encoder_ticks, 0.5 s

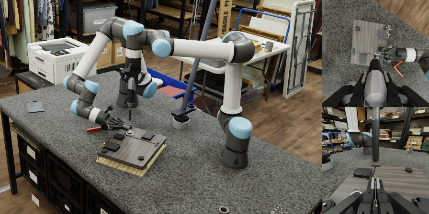R joints 5 25 112 75 28 25, 421 -39 118, -49 84 -22, 86 50 1, 2. L joints 38 7 81 89 90 68, 407 -20 360, 1 0 -100, 50 -86 1, 32. Camera 1482 1122 1032, -67 -59 -44, -69 72 9
2106,2337,3321,2898,2363,2327,2,2478,2125,2972,3057,3071,2822,32

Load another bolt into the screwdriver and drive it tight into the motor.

2103,2377,3293,2783,2345,2215,0,2479,2125,2970,3055,3071,2822,22
